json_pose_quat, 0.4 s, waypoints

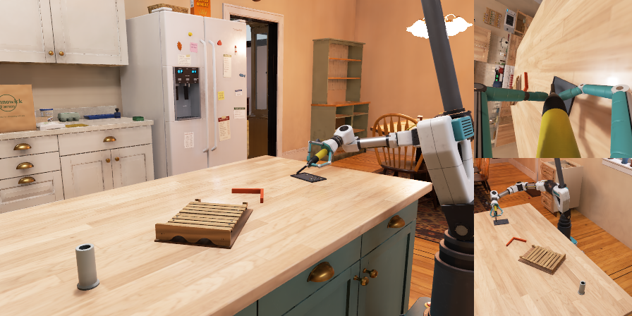R 736 -186 46, 26 84 -48, -37 -37 -85, 21, tips 0 -15 166, 15 10 166, -14 9 166. Base. Camera -238 1303 446, 68 -70 -20, -72 -69 -1
{"arm": {"position": [0.736, -0.186, 0.046], "rotation": [0.510, -0.828, 0.233, -0.013], "gripper": 0.021, "thumb": [0.000, -0.015, 0.166], "index": [0.015, 0.010, 0.166], "middle": [-0.014, 0.009, 0.166]}, "base": [0.000, 0.000, 0.000]}

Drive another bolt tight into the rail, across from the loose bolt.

{"arm": {"position": [0.735, -0.186, 0.047], "rotation": [0.508, -0.829, 0.233, -0.012], "gripper": 0.006, "thumb": [0.000, 0.002, 0.154], "index": [-0.014, -0.004, 0.143], "middle": [0.013, -0.003, 0.149]}}
